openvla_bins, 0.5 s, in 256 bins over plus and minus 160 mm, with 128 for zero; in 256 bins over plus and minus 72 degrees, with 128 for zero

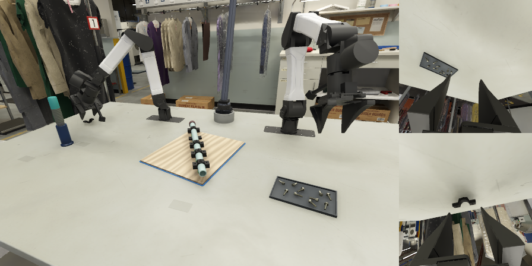R -568 -87 1097, -60 47 64, -53 37 -76, 63. L 376 -11 612, 1 100 -1, 100 -1 -7, 61. Camera 381, -4 -91 -41

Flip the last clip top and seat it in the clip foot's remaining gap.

129 139 133 128 128 128 216 128 128 128 128 128 128 209
